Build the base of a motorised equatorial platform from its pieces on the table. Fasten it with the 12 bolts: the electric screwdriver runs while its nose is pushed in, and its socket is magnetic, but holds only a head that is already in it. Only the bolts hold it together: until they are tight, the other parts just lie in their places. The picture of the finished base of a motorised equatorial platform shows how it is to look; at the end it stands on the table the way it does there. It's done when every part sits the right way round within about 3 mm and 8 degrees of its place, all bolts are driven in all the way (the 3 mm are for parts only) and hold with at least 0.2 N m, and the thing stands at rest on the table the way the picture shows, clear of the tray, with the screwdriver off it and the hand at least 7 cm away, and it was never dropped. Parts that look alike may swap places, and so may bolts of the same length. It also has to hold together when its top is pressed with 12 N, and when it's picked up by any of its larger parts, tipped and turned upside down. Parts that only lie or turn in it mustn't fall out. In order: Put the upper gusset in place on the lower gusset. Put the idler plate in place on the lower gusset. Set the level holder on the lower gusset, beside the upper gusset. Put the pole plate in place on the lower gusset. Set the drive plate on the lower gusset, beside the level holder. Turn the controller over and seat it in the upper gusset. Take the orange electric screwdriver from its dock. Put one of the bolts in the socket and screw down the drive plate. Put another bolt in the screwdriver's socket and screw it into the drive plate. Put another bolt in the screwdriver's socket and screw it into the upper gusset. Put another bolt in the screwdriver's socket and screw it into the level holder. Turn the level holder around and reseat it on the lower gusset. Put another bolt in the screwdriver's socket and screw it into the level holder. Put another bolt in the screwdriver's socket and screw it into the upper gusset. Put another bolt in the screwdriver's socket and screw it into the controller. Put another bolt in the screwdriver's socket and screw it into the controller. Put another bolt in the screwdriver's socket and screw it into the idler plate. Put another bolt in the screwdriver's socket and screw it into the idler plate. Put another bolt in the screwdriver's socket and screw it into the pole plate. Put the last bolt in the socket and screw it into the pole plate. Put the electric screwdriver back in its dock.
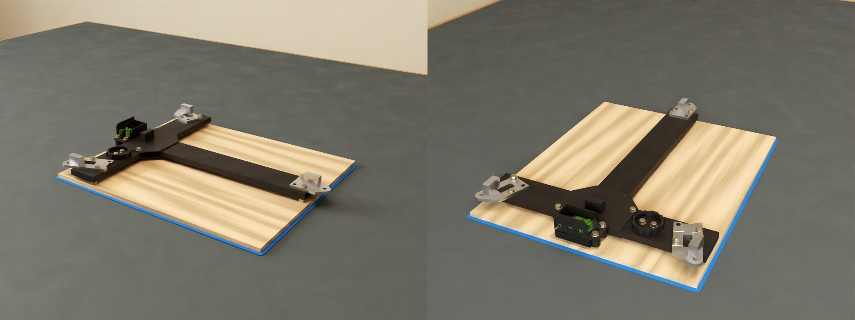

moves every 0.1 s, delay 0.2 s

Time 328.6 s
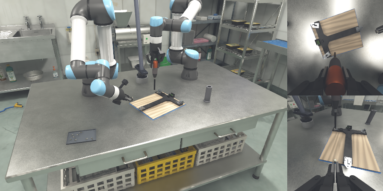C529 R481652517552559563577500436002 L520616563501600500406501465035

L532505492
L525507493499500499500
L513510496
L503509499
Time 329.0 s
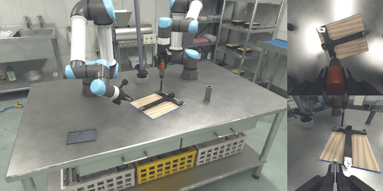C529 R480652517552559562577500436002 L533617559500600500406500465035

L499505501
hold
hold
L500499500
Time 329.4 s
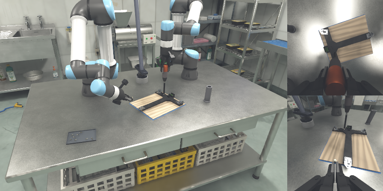C529 R481652517552559563577500436002 L536621558501600500406501465035

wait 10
L499500500
L499502499
L499503499
L500502500
L500501500
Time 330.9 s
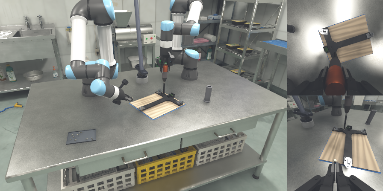C529 R481652517552559563577500436002 L536621558501600500406501465035

L500501500
L500502500
hold
L500501500
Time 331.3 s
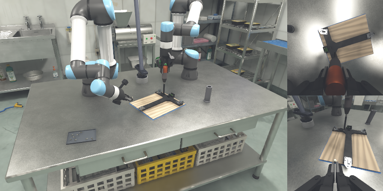C529 R481652517552559563577500436002 L536622558501600500406501465035

L500501500
hold
hold
hold
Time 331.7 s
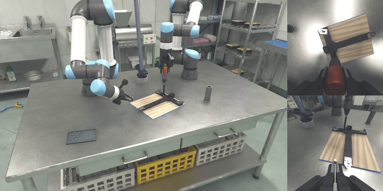C529 R481652517552559563577500436002 L536624558501600500406501465035

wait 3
L500500500
L500503500
L500504500
L500504500
L500504500
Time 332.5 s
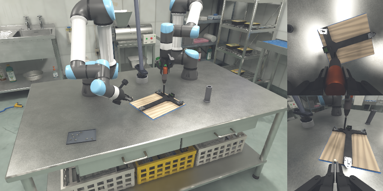C529 R481652517552559563577500436002 L536625558501600500406501465035

L500504500
hold
hold
hold
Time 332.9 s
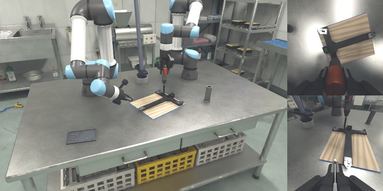C529 R481652517552559563577500436002 L536625558501600500406501465035

hold
L500503500
hold
hold
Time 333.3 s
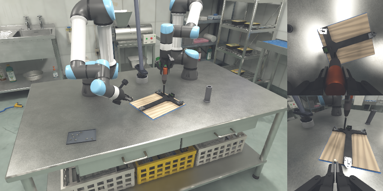C529 R481652517552559563577500436002 L536625558501600500406501465035

L500503500
hold
hold
L500503500
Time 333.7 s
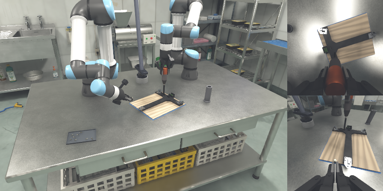C529 R481652517552559563577500436002 L536625558501600500406501465035

hold
L500504500
hold
hold
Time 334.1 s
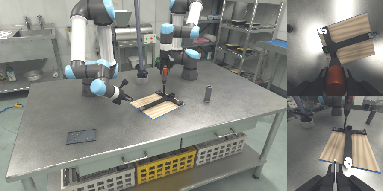C529 R481652517552559563577500436002 L536625558501600500406501465035

hold
hold
hold
hold
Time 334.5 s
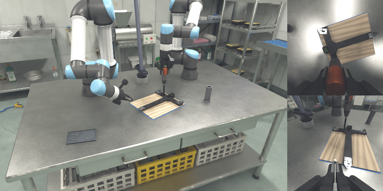C529 R481652517552559563577500436002 L536626558501600500406501465035

L500504500
hold
hold
hold
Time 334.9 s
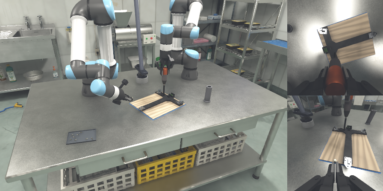C529 R481652517552559563577500436002 L536626558501600500406501465035

hold
hold
hold
L500504500
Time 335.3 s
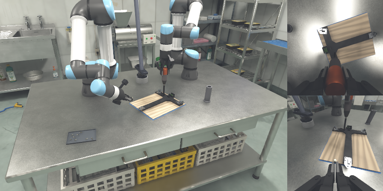C529 R481652517552559563577500436002 L536626558501600500406501465035

hold
hold
hold
hold
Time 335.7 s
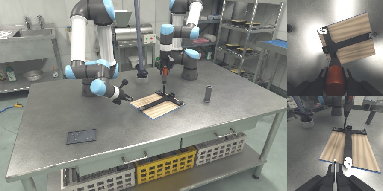C529 R481652517552559563577500436002 L536626558501600500406501465035

hold
hold
hold
hold
